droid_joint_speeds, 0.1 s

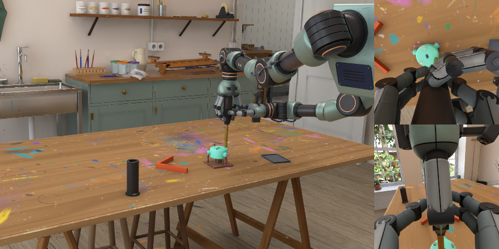R joints 34 -8 47 88 -67 -9, 656 57 214, 31 95 1, 95 -31 0, 28, tips 0 -21 145, 12 24 146, -12 24 147. L joints 60 -17 38 -9 -98 88, 660 60 193, 1 0 -100, -28 -96 0, 23, tips 0 20 145, 12 -20 146, -12 -20 146. Torso joints 744. Base. Camera -747 1258 553, 80 -57 -21, -58 -82 3

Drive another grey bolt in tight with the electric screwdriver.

[0.01, 0.00, -0.01, 0.00, 0.00, 0.00, 0.90, 0.000, 0.000, 0.000, 0.000, 0.000, 0.000, 0.000, 0.000, 0.000, 0.05, 0.01, -0.12, 0.02, 0.07, 0.01, 0.94, 0.000, 0.000, 0.000, 0.000, 0.000, 0.000, 0.000, 0.000, 0.000, 0.000, 0.000, 0.000, 0.00]
